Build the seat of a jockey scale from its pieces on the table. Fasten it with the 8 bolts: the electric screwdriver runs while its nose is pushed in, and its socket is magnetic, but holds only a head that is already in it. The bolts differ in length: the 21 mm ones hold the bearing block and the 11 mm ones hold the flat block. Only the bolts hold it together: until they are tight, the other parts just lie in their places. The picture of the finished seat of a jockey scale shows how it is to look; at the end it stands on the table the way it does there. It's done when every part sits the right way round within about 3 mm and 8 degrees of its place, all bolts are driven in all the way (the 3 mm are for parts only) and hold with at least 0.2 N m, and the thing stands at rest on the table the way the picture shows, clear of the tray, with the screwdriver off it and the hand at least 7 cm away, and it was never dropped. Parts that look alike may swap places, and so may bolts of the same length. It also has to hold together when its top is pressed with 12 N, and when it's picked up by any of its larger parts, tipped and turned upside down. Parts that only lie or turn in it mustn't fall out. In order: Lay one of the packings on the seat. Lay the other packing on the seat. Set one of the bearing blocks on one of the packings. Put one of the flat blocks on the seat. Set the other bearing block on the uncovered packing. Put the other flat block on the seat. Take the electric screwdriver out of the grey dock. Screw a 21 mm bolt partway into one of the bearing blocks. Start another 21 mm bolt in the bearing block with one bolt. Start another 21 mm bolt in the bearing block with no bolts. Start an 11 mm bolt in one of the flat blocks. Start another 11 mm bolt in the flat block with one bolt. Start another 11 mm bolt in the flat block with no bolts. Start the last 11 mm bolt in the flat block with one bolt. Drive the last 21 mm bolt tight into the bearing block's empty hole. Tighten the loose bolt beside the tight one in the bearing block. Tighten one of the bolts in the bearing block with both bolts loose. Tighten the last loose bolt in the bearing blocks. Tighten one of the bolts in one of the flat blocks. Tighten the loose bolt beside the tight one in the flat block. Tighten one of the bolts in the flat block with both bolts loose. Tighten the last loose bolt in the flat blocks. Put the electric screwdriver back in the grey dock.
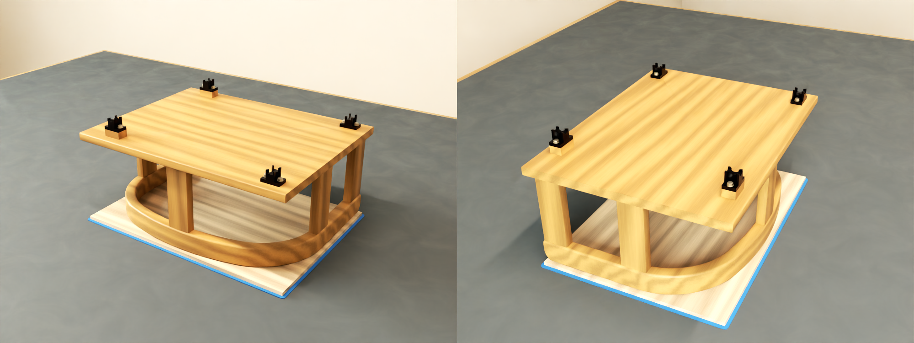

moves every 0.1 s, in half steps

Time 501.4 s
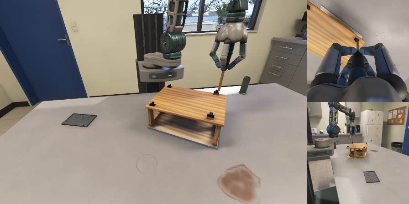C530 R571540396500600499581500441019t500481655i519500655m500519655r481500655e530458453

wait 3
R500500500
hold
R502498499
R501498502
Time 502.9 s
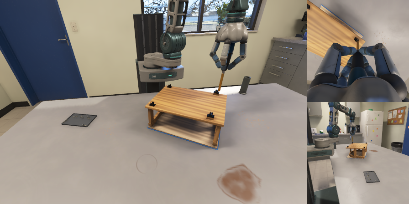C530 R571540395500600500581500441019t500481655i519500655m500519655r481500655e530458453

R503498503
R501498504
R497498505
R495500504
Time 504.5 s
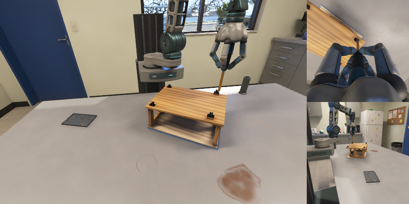C530 R571540396500600499581500441019t500481655i519500655m500519655r481500655e529458453

hold
R500500500
R500504500
R500506500
R500508500
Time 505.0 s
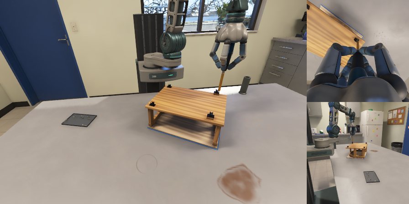C530 R571540396500600499581500441019t500481655i519500655m500519655r481500655e530458453

R501508502
R501508502
hold
hold
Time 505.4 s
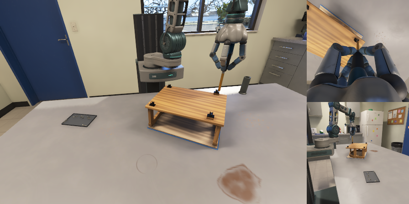C530 R571541396500600499581500441019t500481655i519500655m500519655r481500655e530458453

hold
hold
Rm500467477
Rt500521487
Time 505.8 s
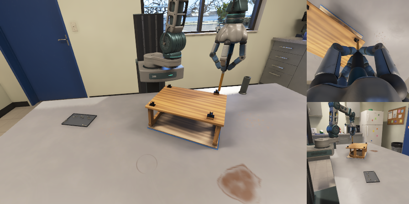C530 R571541396500600499581500441019t500481655i519500655m500519655r481500655e530458453

hold
hold
hold
hold
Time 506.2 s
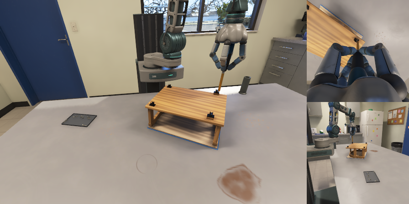C530 R571541396500600499581500441019t500481655i519500655m500519655r481500655e530458453

hold
hold
hold
hold
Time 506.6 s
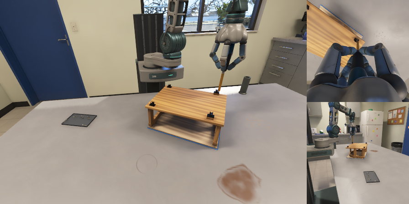C530 R571541396500600499581500441019t500481655i519500655m500519655r481500655e530458453

R499502498
R498496499
R498494499
R500496500
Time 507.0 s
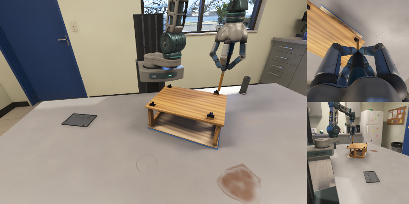C530 R571540396500600500581500441019t500481655i519500655m500519656r481500655e529458453

hold
hold
R498498499
R496498495
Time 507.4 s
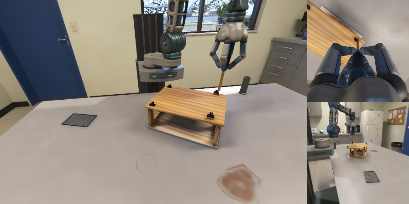C530 R571540396500600499581500441019t500481655i519500655m500519656r481500655e529458453

R496498495
hold
hold
hold
R500500500
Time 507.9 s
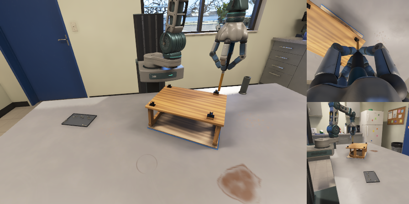C530 R571540395500600500581500441019t500481655i519500655m500519656r481500655e529458453

hold
R500500500
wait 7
R500500500
R502500499
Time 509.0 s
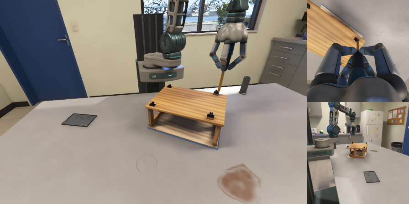C530 R571540395500600499581500441019t500481655i519500655m500519656r481500655e529458452

R502502499
R501502502
R499502502
hold
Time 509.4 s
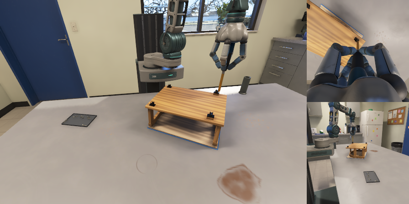C530 R571540395500600499581500441019t500481655i519500655m500519656r481500655e530458453

R496502501
R496502499
R497502497
R501502496
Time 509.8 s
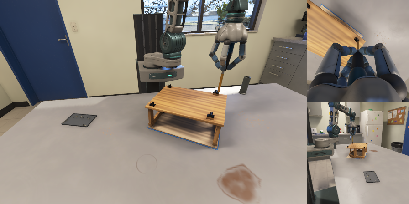C530 R570540395500600500581500441019t500481655i519500655m500519656r481500655e529458452

R503500497
hold
R503500503
hold
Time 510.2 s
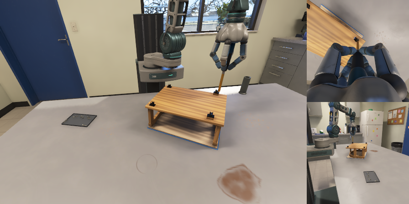C530 R571540395500600500581500441019t500481655i519500655m500519656r481500655e530458452

R499502502
R495502504
R494502502
R495502497
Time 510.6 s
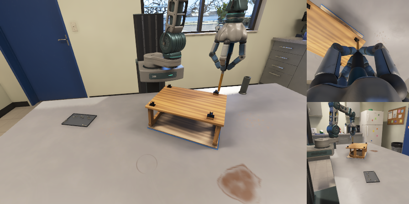C530 R570540395500600499581500441019t500481655i519500655m500519656r481500655e529458453

R498502494
R500500494
R503500495
R504500499
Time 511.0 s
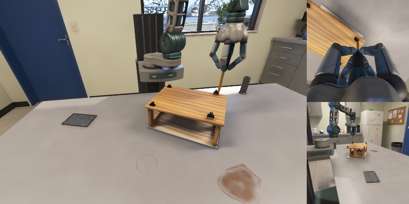C530 R571540394500600500581500441019t500481655i519500655m500519656r481500655e530458452

R502500501
R501500502
R499500502
hold
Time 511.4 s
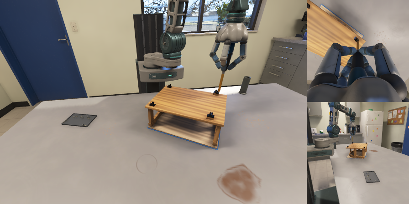C530 R571540395500600499581500441019t500481655i519500655m500519656r481500655e530458452

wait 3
R500502500
R500506500
R500508500
R498510501
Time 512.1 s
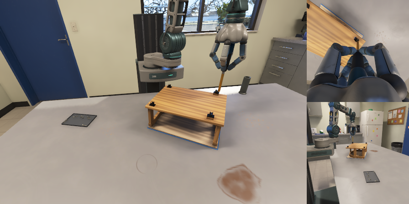C530 R571540395500600499581500441019t500481655i519500655m500519655r481500655e530458452

hold
hold
hold
hold
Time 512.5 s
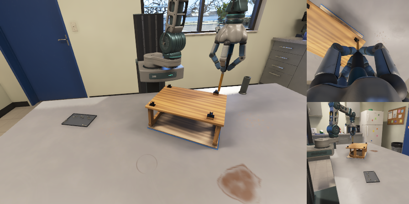C530 R570541395500600500581500441019t500481655i519500655m500519655r481500655e529458452

R500506500
hold
hold
hold
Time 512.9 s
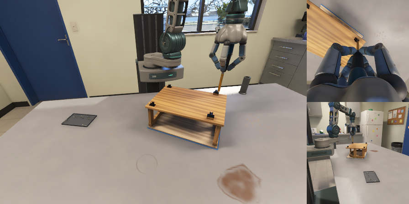C530 R570541395500600499581500441019t500481655i519500655m500519655r481500655e529458452

hold
hold
hold
hold
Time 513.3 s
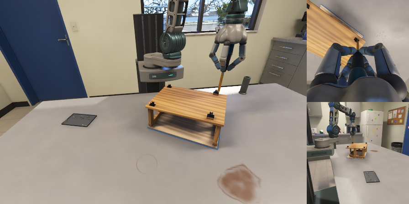C530 R570541395500600499581500441019t500481655i519500655m500519655r481500655e529458452

hold
hold
hold
hold
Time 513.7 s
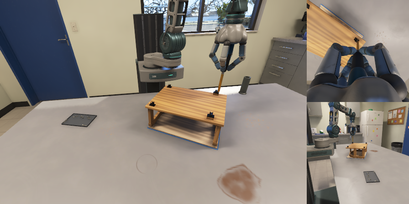C530 R570541395500600499581500441019t500481655i519500655m500519655r481500655e529458452

R499506498
R499508498
hold
R498508499
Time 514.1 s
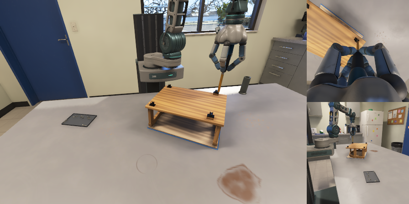C530 R570541395500600500581500441019t500481655i519500655m500519655r481500655e530458452

hold
hold
hold
hold
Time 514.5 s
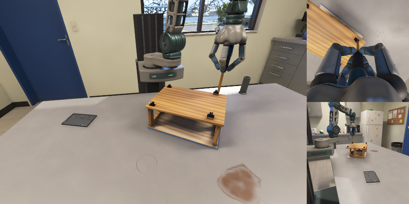C530 R570541395500600500581500441019t500481655i519500655m500519655r481500655e529458452

hold
hold
R500506500
hold
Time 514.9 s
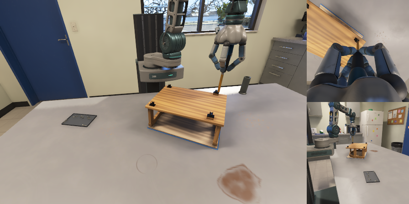C530 R570542395500600500581500441019t500481655i519500655m500519655r481500655e529458452

hold
hold
hold
hold
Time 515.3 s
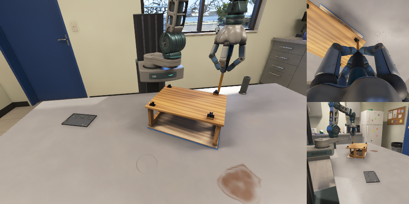C530 R570542395500600500581500441019t500481655i519500655m500519655r481500655e529458452

hold
R499504498
R498500501
R500492500
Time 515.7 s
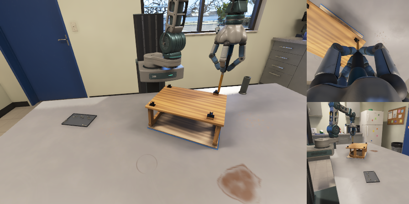C530 R570541395500600500581500441019t500481655i519500655m500519656r481500655e529458452

R499484498
R501478498
R500474500
R502482499
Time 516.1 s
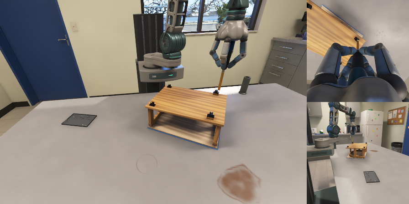C530 R570538395500600500581500441019t500481655i519500655m500519656r481500655e529458453

R502492499
hold
hold
hold
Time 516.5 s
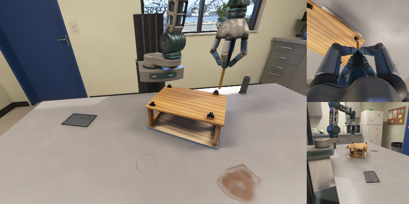C530 R571537395500600499581500441019t500481655i519500655m500519656r481500655e529458453

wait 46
Rt500521488
hold
Rm500467476
hold
hold
hold
hold
hold
hold
hold
hold
hold
hold
hold
hold
R496496501
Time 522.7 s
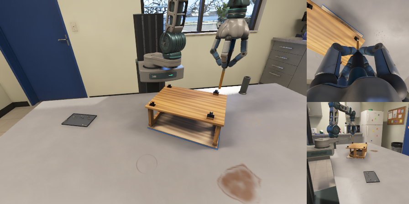C530 R571537395500600499581500441019t500481655i519500655m500519656r481500655e529458453

R492496500500502500500
R471498500500508500500
R442498501500514500500
R416498502500520500500e465496530
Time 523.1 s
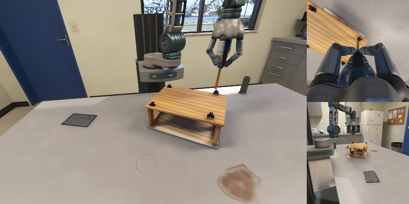C530 R564537395500600499577500436019t500481655i519500655m500519656r481500655e525458455

R398498505500524500500
R391498505500524500500
R389498503500526500500
R390496501502526501500
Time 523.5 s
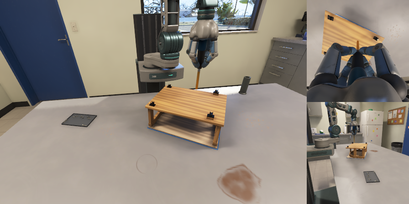C530 R541537396501600499564499423019t500481655i519500655m500519656r481500655e516457463

R392496500502526501500
R392496500501526502500
R390496501501526502500
R393496502501530502500
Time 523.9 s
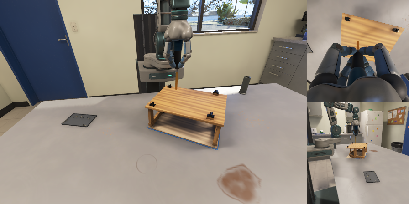C530 R518536397500600500548500412019t500481655i519500655m500519656r481500655e511459468

R395498502500536500500
R397498501500546500500
R397496501501560502500
R395496502501570502500
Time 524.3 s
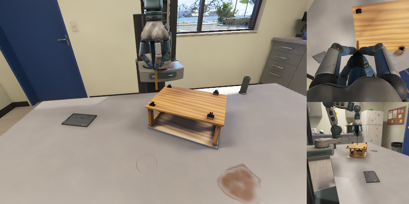C530 R495536397501600499515499401019t500481655i519500655m500519656r481500655e509459467

R393496502501576502500
R390498501501578502500
R390502501500578500500
R390500501500578500500
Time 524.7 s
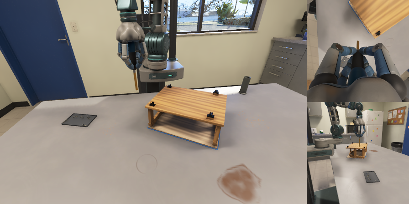C530 R471536398501600500458500409019t500481655i519500655m500519655r481500655e505458460

R389498503501578502500
R391496503501578502500
R393498502499576502500
R393502502499574502500
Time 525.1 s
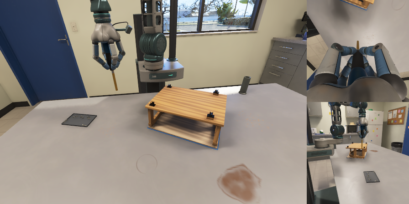C530 R447536398500600500414500448019t500481655i519500655m500519655r481500655e495457451

R397508503500572500500
R401524502500568500500
R403542502499562502500
R407552502499558502500
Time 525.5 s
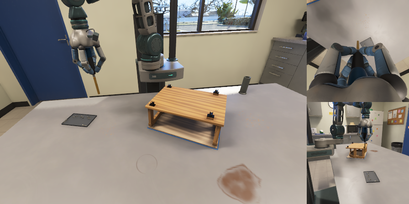C530 R425541399501600500400501498019t500481655i519500655m500519655r481500655e480459443

R411554501501556502500
R411554501501556502500
R411554501499556502500
R412554505499556502500
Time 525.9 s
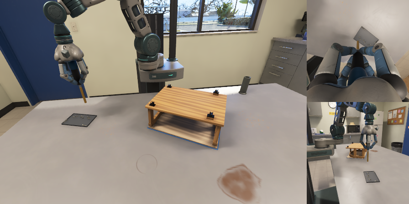C530 R405554400500600501408500540019t500481655i519500655m500519655r481500655e462464436

R411554508499556502500
R410554506499556502500
R412554503499554502500
R424550502498546501500
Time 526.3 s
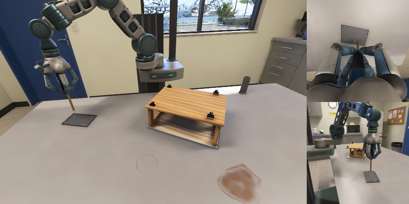C530 R386566402500600500433500574019t500481655i519500655m500519655r481500655e444473433

R442544499498536501500
R462530498499522502500
R484516496499508502500
hold
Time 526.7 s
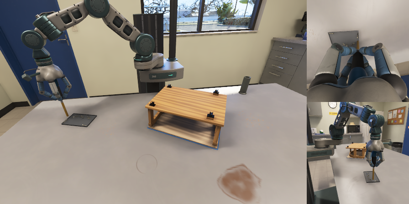C530 R377573402500600500448500586019t500481655i519500655m500519655r481500655e436480431

R501498498501500502500
hold
hold
hold
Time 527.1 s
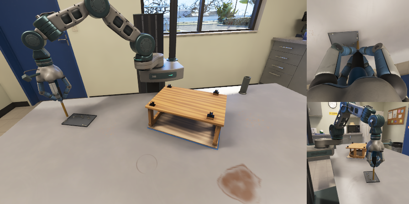C530 R377573401500600500448500586019t500481655i519500655m500519655r481500655e436480431

hold
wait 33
R501500498
R500500494
R498502486
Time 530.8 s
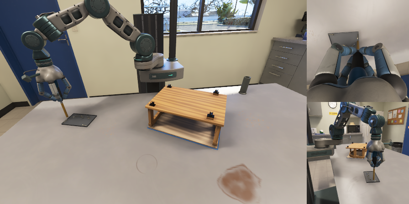C530 R377574400500600500448500586019t500481655i519500655m500519655r481500655e436480431

R497506482
R498508484
R500504492
R499500498
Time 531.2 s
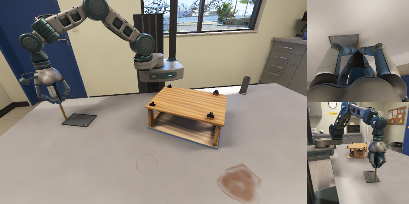C530 R376575398500600500448500586019t500481655i519500655m500519655r481500655e435482429

hold
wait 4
R500500500
R500502500
R500504500
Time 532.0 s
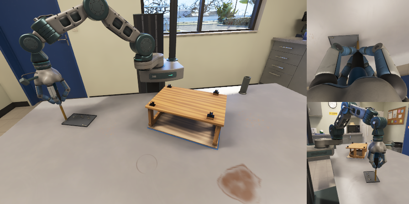C530 R376576398500600500448500586019t500481655i519500655m500519655r481500655e435482429

R500504500
R502504499
R500504500
hold
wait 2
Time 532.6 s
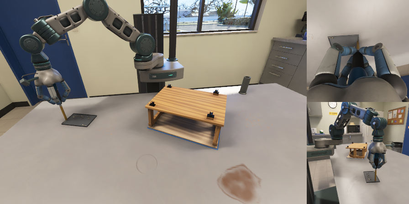C530 R376576398500600500448500586019t500481655i519500655m500519655r481500655e434482429

hold
hold
hold
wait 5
R502502499500506500500
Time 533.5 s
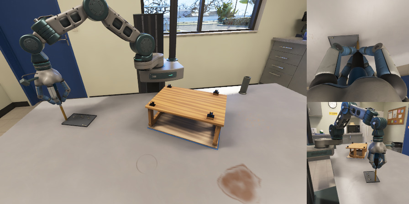C530 R376576398500600500448500586019t500481655i519500655m500519655r481500655e434482429

R506502498500522500500
R512502497500540500500
R517502493500558500500
R516502491500562500500
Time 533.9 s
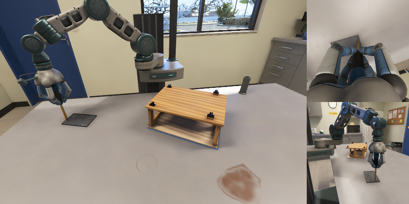C530 R378576397500600500474500597019t500481655i519500655m500519655r481500655e436482428

R508500492500538500500
R498500492
R494494493499502498500
R495488495
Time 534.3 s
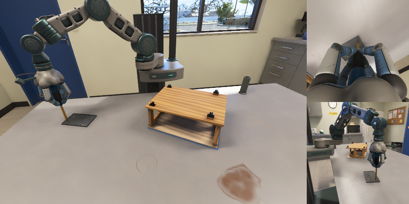C530 R379576395500600500491500600019t500481655i519500655m500519655r481500655e437483427

R495486497
R500486500499500502500
R504492505497500505500
R511496511492500508500
